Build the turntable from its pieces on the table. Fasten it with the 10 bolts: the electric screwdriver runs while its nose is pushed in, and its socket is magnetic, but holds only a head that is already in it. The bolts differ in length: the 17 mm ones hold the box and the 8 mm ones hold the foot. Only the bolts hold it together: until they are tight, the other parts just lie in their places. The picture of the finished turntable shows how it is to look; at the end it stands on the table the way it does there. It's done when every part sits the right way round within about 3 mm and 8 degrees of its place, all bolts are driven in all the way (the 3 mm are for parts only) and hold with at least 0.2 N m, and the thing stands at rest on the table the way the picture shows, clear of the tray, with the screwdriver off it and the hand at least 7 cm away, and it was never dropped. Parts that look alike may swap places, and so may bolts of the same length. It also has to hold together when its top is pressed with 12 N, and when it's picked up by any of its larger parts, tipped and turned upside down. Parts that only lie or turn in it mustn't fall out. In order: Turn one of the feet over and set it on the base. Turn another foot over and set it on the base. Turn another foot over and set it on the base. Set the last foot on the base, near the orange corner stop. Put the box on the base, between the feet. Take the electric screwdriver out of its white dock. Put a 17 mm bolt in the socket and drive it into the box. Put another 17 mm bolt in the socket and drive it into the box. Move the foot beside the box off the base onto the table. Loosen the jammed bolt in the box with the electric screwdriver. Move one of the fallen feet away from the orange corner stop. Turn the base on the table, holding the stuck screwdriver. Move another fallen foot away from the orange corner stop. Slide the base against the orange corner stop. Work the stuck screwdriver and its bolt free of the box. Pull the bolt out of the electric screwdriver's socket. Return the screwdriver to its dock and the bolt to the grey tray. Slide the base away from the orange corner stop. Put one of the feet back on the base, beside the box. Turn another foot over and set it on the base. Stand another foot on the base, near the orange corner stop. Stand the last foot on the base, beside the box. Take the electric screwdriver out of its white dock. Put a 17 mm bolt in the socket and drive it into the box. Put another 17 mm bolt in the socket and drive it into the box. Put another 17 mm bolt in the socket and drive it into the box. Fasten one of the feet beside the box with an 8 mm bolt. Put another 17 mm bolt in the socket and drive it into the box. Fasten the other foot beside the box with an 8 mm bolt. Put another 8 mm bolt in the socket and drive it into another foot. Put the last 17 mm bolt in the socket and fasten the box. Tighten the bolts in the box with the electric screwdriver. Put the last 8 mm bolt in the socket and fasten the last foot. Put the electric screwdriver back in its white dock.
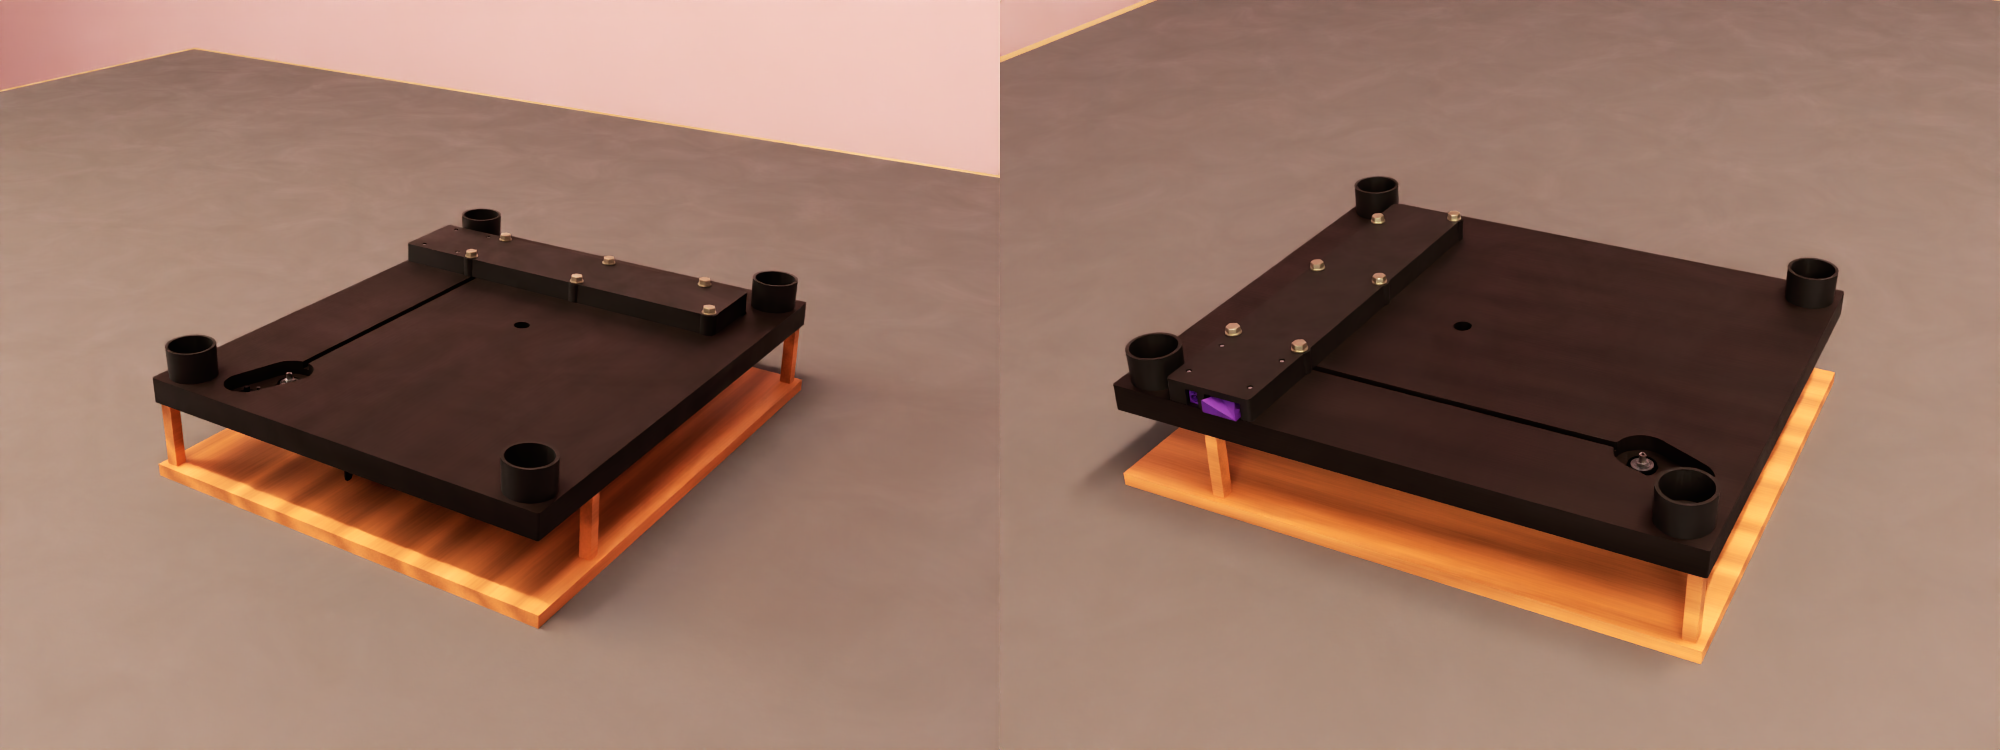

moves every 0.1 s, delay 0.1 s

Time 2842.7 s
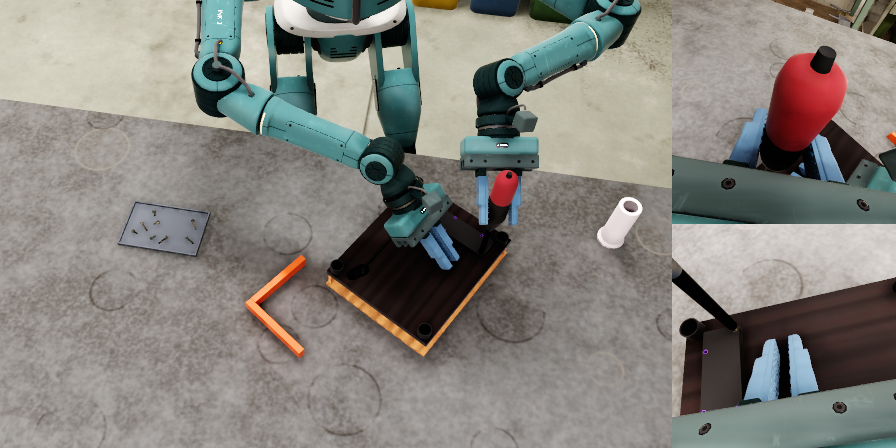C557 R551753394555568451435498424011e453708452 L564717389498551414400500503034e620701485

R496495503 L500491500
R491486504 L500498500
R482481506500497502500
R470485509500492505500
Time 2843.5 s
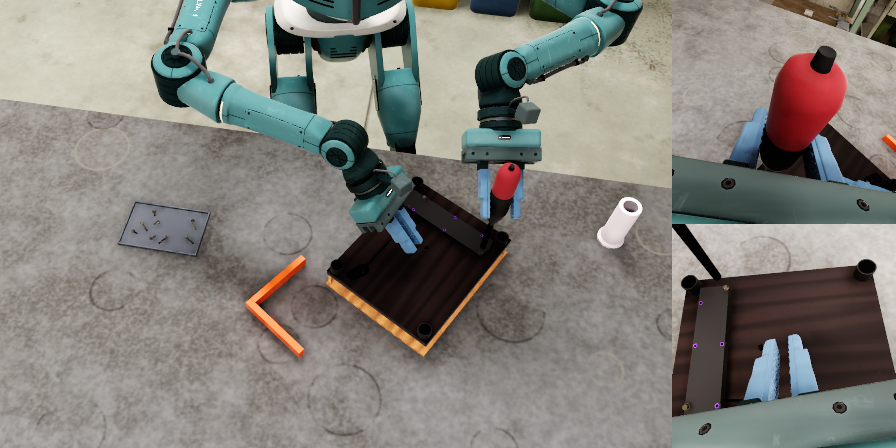C557 R532746398553575460449491415011e436702453 L564714389497551414400500503034e620700485

R445497509501483511500
R445497508501483511500
R447497507500483510500
R448498507500483511500
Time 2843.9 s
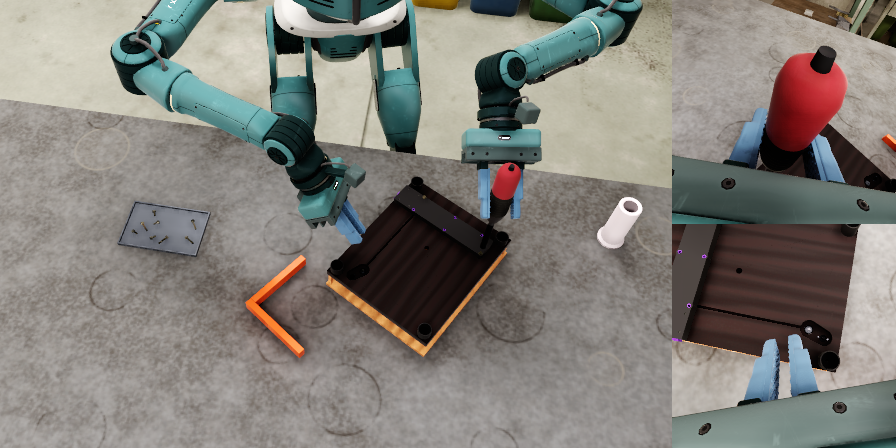C557 R508744402549583473474485405011e420700458 L564714389497551414400500503034e620700485

R448500507500483511500
R447502506500483511500
R447504506500484511500e480495512
R447506506500484511500
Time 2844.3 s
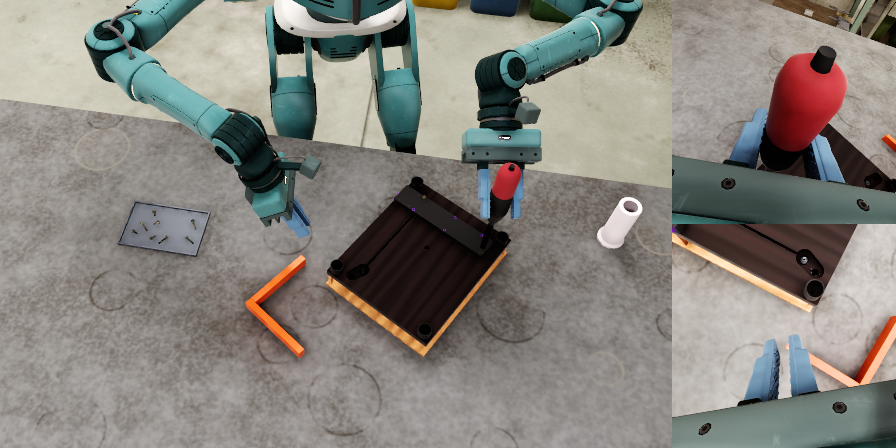C557 R482744405539591485505482402011e407698465 L564714389497551414400500503034e620699485

R447508506500484511500
R446510506501484511500
R446509505500484511500
R447510506500484511500
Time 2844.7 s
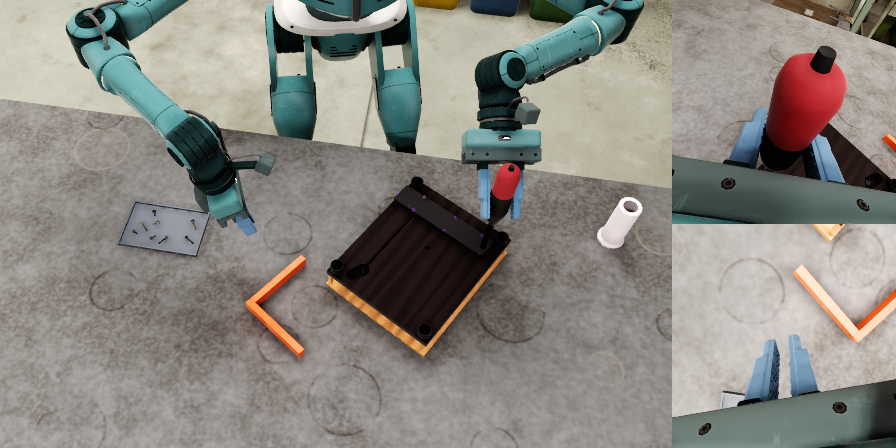C557 R458747408526596494531485406011e400698471 L564714389498551414400500503034e620699486

R446510506500484511500
R447510506500484510500
R449509507500484510500
R455510506500486510500
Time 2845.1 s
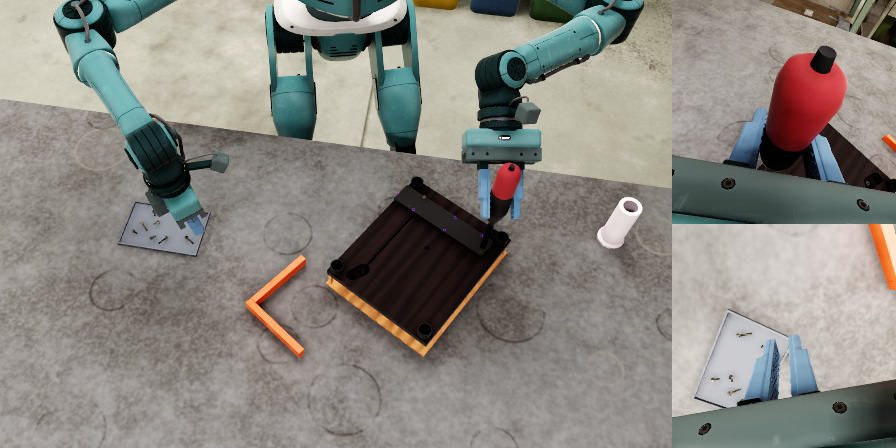C557 R434751410512599498555492417011e394698477 L564714389498551414400500503034e620699486

R465514503500490507500
R477519501500494505500
R489521500
R497517500500499501500
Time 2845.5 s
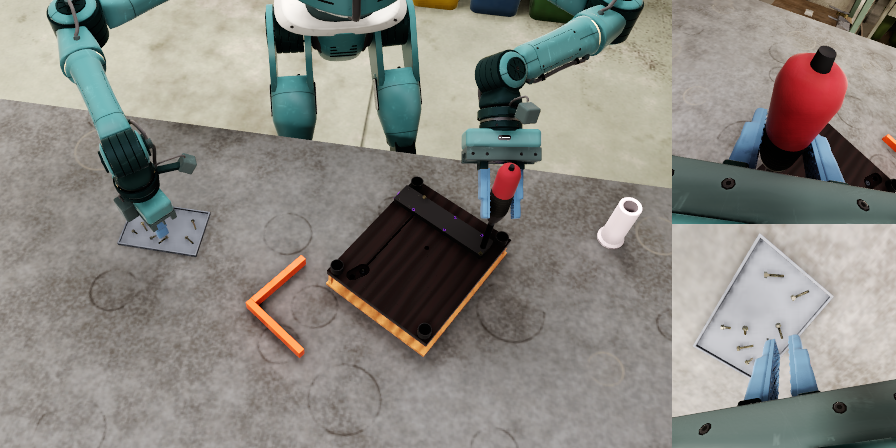C557 R422757411503600499566497425011e392700479 L564714389498551414400500503034e620699486

R500509500
hold
hold
hold
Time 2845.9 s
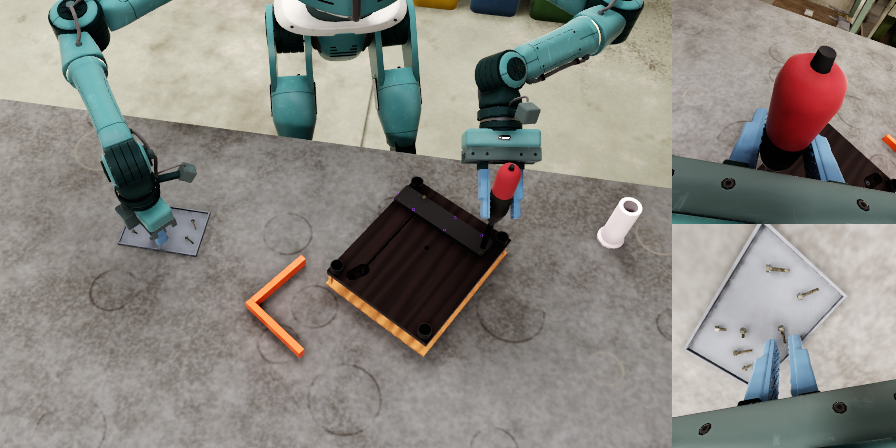C557 R421762411502600499566498425011e392701479 L564714389498551414400500503034e620699485

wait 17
R503502502
R506505504
R506506505
R504506505
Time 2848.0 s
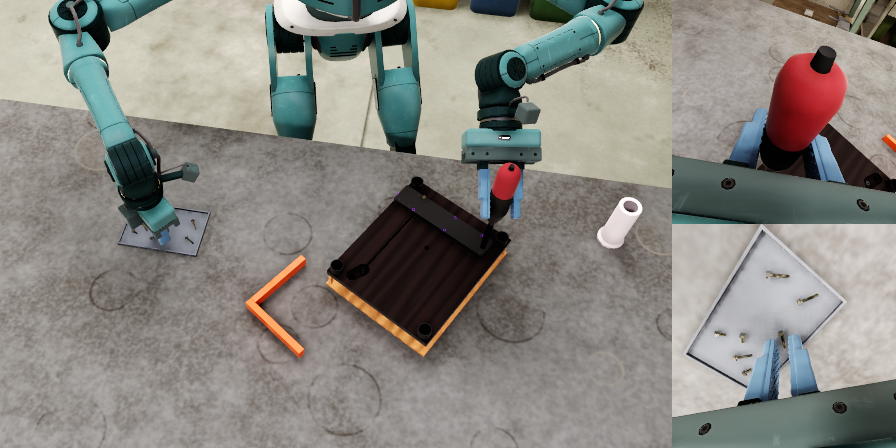C557 R423763412502600499566498425011e392702479 L564714389498551414400500503034e620699485

R502506503
R501506501
R500504500
hold
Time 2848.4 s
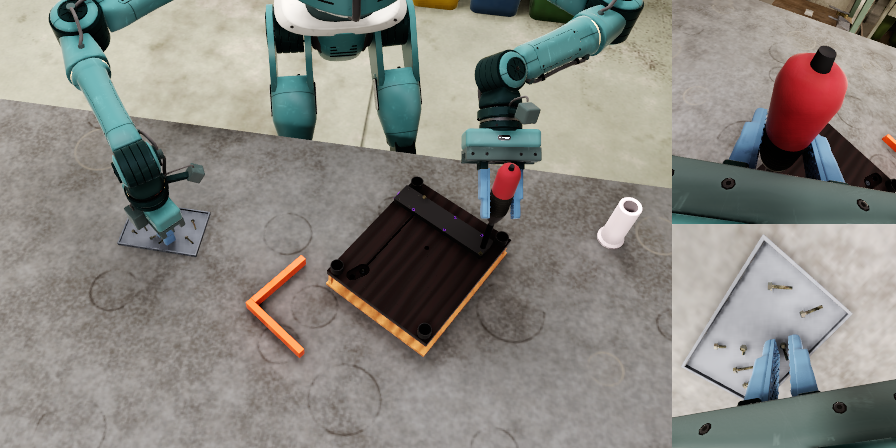C557 R424765413502600499566498425011e391702480 L564714389498551414400500503034e620699485

hold
R500500500500500500495
hold
hold
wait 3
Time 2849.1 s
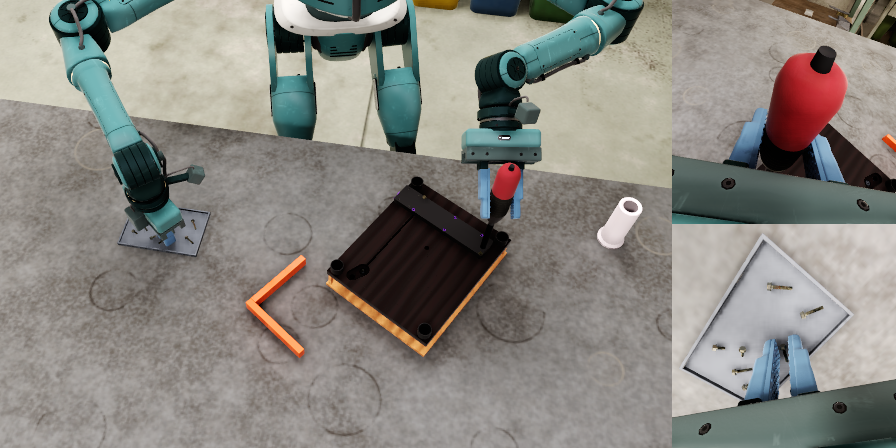C557 R423766413502600499566498425007e391703480 L564714389498551414400500503034e620699485

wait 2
R501500502
R504499505
R506499507
R506499508
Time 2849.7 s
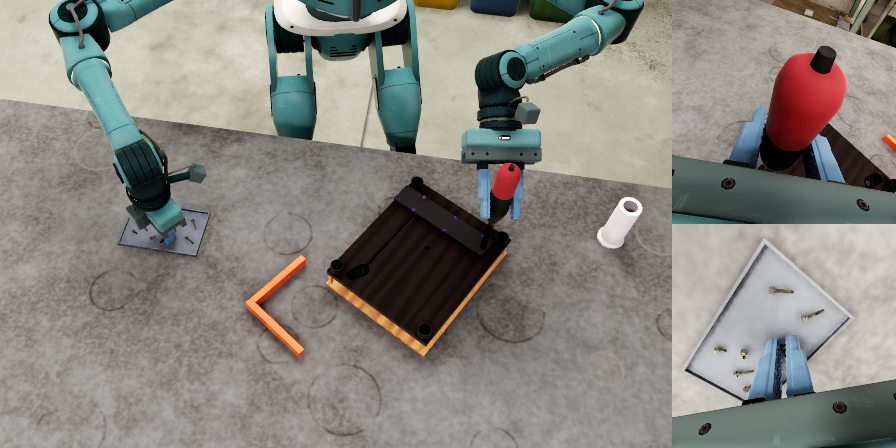C557 R425766415502600499566498425006e391702480 L564714389498551414400500503034e620699485

R504500507
hold
R501500500500500500505
hold
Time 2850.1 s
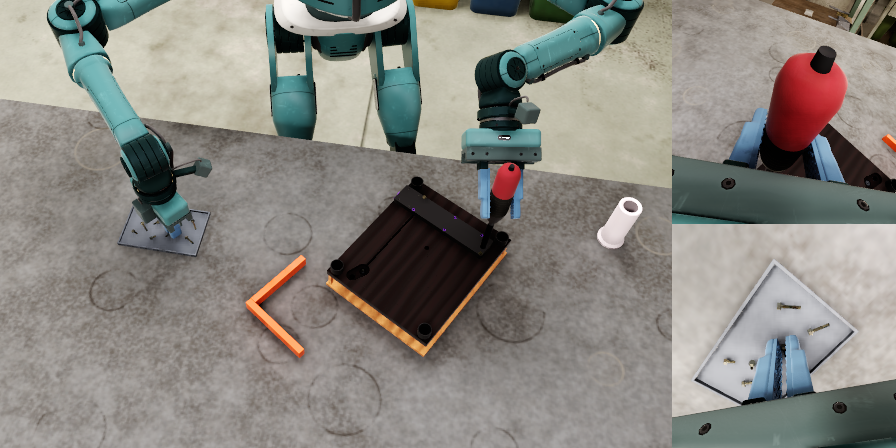C557 R426765417502600499566498425006e390702481 L564714389498551414400500503034e620699485

hold
hold
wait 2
R499498500
R498493499
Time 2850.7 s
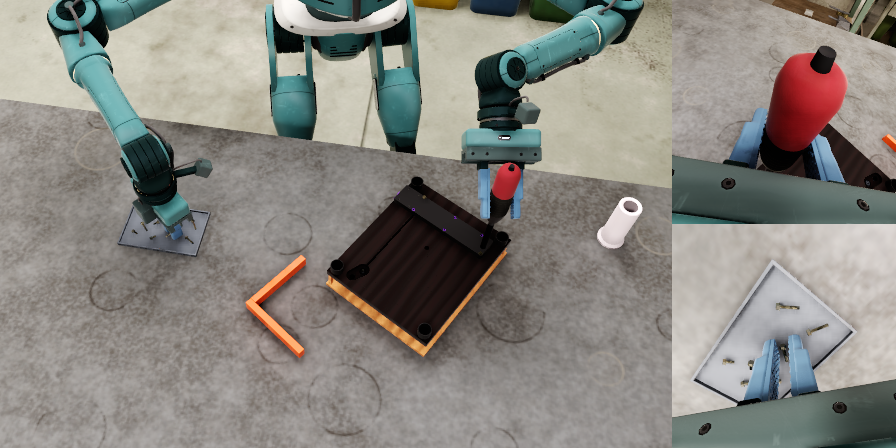C557 R426765417502600499566498425011e390702481 L564714389498551414400500503034e620699485

R496490497
R494492495
R493495494
R496497496
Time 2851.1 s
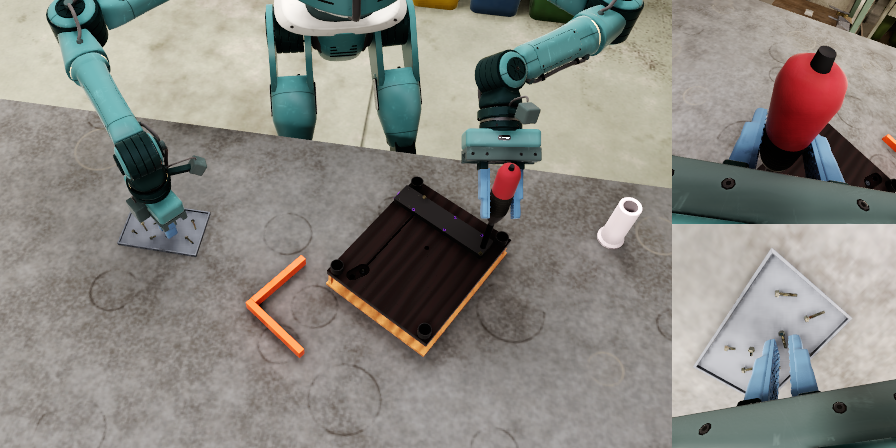C557 R424762415502600499566498425011e391701481 L564714389498551414400500503034e620699485

hold
hold
R500500500500500500503
R500500500500500500503
R500500500500500500495
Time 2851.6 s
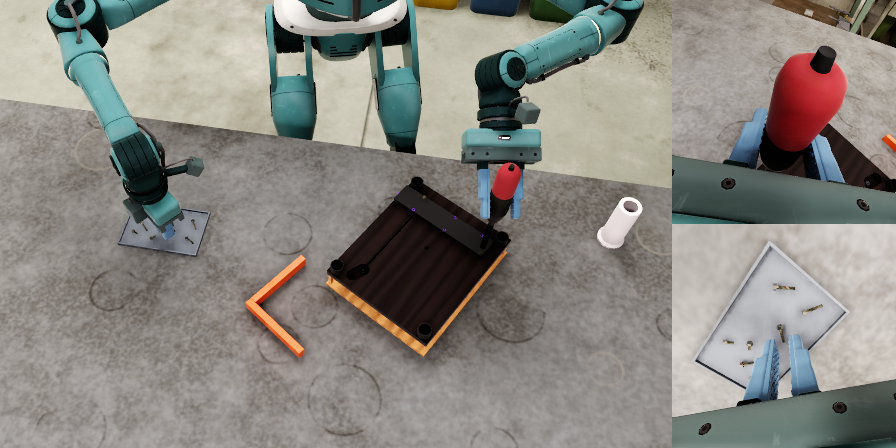C557 R424762414502600499566498425014e391701480 L564714389498551414400500503034e620699485

hold
hold
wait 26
R499501501
R499504501
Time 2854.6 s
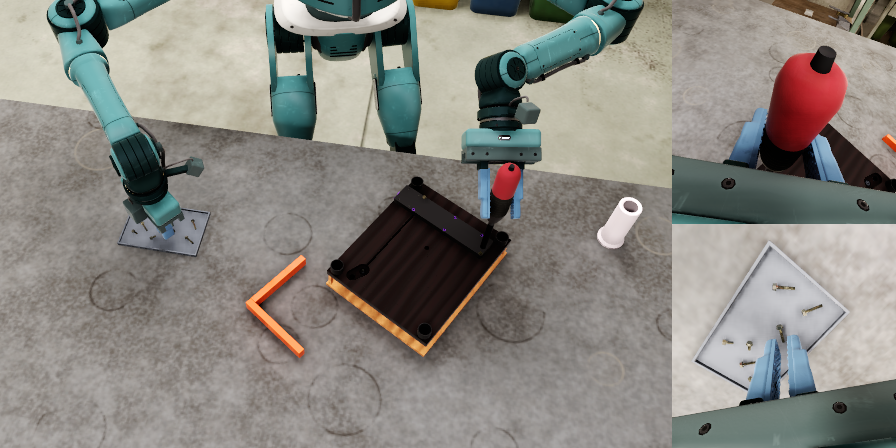C557 R424762414502600499566498425009e391701480 L564714389498551414400500503034e620699485

R500506500
R500507499
R500507500
R500506501
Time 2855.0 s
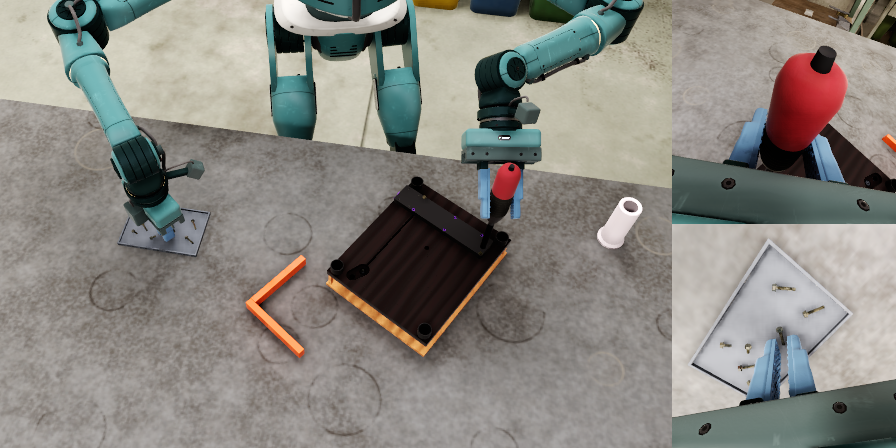C557 R423764414502600499566498425009e391702480 L564714389498551414400500503034e620699485

R500504501
R500503501
hold
hold
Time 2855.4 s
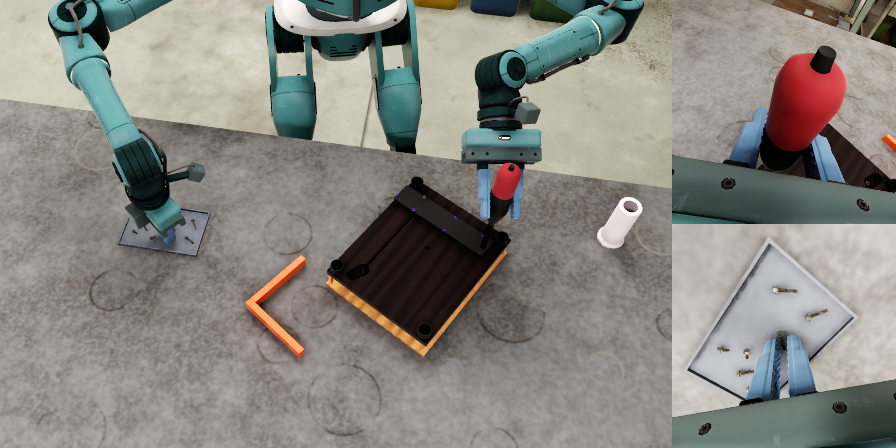C557 R423766415502600499566498425009e391703481 L564714389498551414400500503034e620699485

R500501500500500500491
hold
hold
hold
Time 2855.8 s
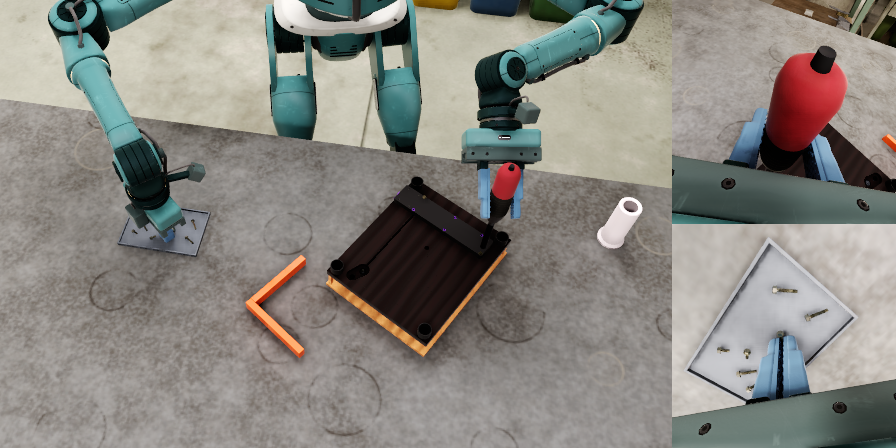C557 R423766415502600499566498425002e391703481 L564714389498551414400500503034e620699485

hold
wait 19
R500493500
R501483500500500499500
R511476500501501496500
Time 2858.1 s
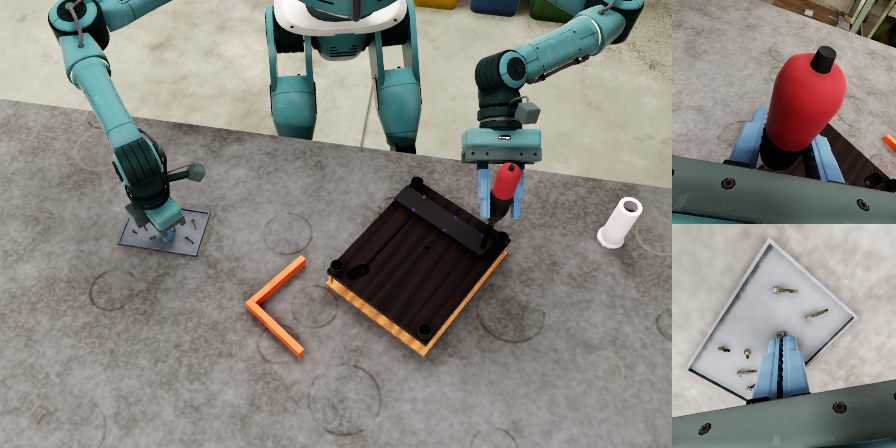C557 R423765415502600499566498425002e391702481 L564714389498551414400500503034e620699485

R525477502503503493500
R540482501505504489500
R549488502507505485500
R554492502508506484500e515502485
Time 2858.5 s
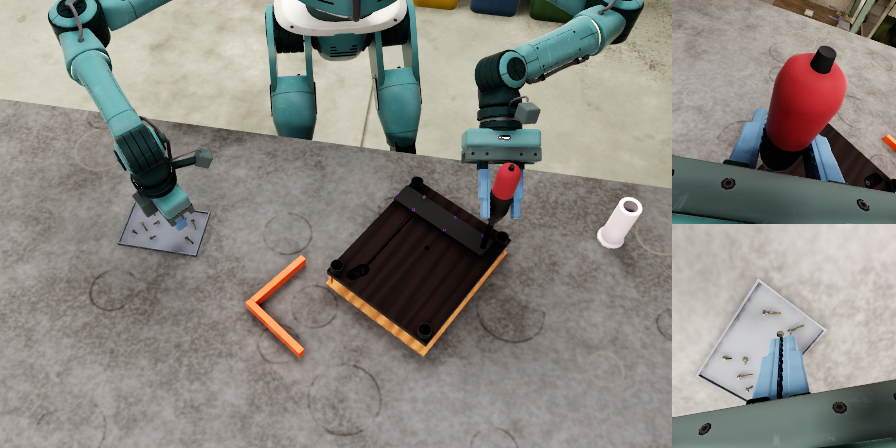C557 R436755415516599504562493422002e394701476 L564714389498551414400500503034e620699485

R556493501507506483500
R556493499507506483500
R555492499507506484500
R556490498507506484500
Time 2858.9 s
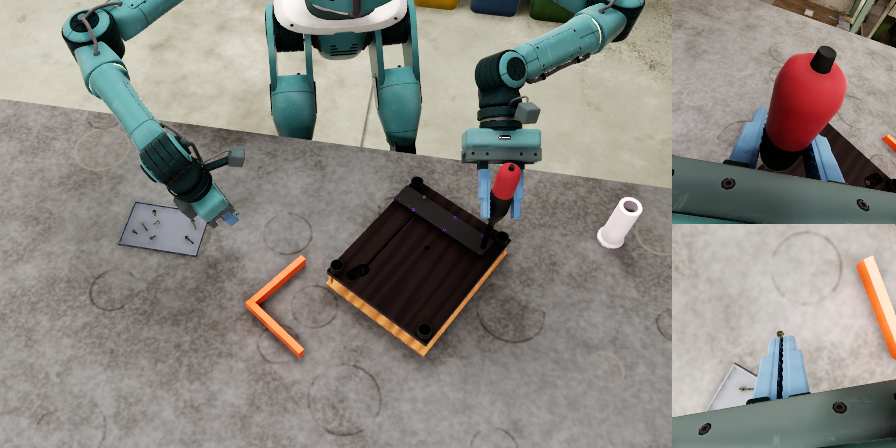C557 R458752415537592511554489416002e400703471 L564714389498551414400500503034e620698486

R555491499507506483500
R554491499507506483500e517509488
R554490499507506483500 L500498500
R554489499507506484500 L498490503
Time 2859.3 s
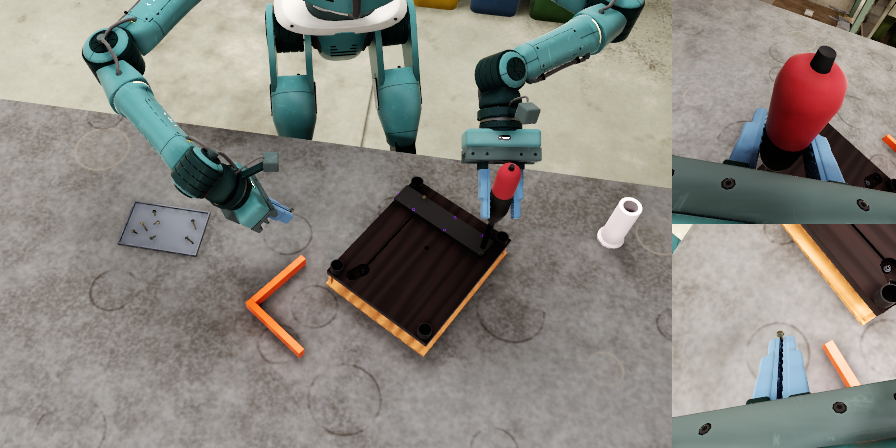C557 R485748414562576517541486410002e410709464 L564714389498551414400500503034e620699485

R554489500507507484500 L496478507
R554490500507507483500 L493466512500501500500
R553490499506506483500 L490457515499502500500
R554489499506506484500 L487458521499503500500
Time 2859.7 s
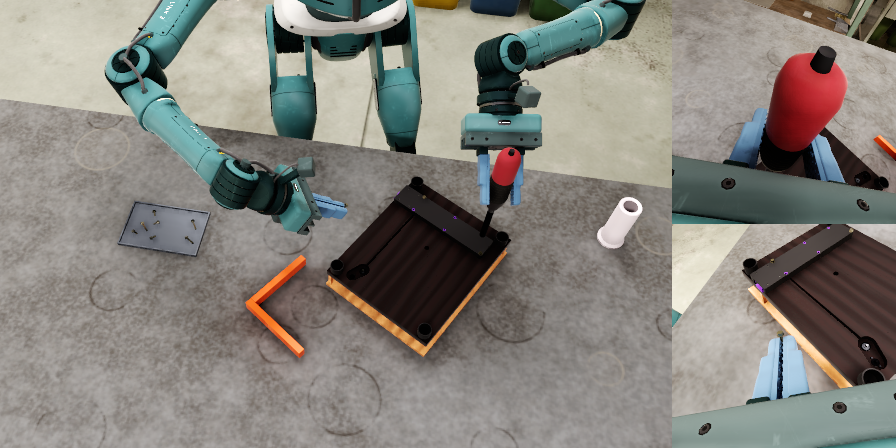C557 R509744414581556517529488405002e420716460 L562703392496551414400500504034e620693485

R555488499507506484500 L486464526499503500500e501481504
R553488499507506484500e529516495 L490482522500502500500
R553489498507507483500 L493500515
R552489497507507484500 L496509507500501500500
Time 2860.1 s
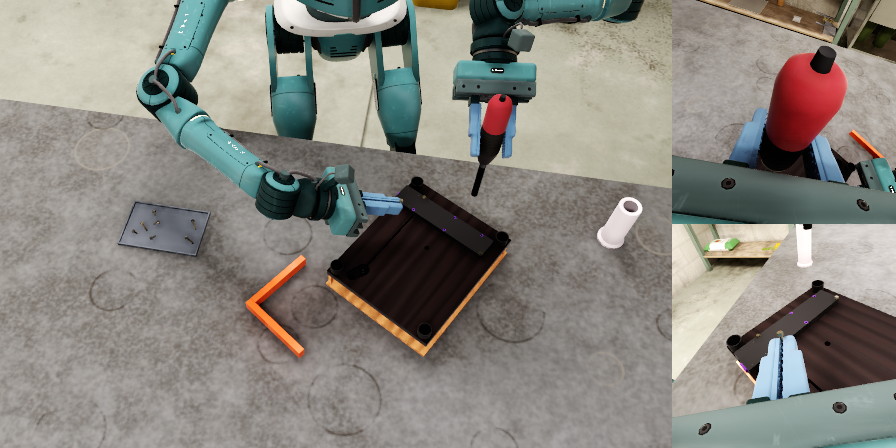C557 R533738413593533514518493402002e433723458 L557692402493550414400500508034e621688487

R549490498506506485500 L498508502
R540491499505505487500 L499505501
R528494500504504491500 L500505501
R515497500502502495500 L500503500
